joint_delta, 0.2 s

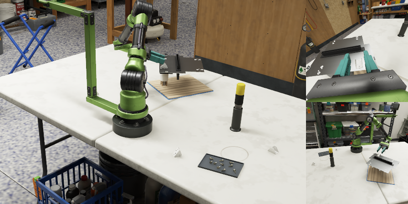R joints -28 35 30 110 -119 118 -74, 379 158 934, 62 -72 -32, -76 -65 0, 40. Camera -1131 -1054 1618, 69 58 -43, 65 -76 3

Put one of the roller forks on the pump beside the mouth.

R618448598496629374490500
